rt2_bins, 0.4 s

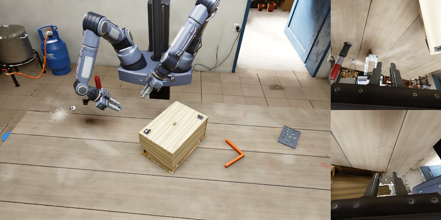R 402 -177 146, -23 66 -72, -97 -20 12, 30. L 408 -19 251, 21 -56 -80, 94 34 0, 18. Base. Camera 1379 173 1033, -74 -6 -67, -9 100 1

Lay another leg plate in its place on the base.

0 136 137 153 181 119 148 208 128 73 117 128 128 128 213 128 128 128
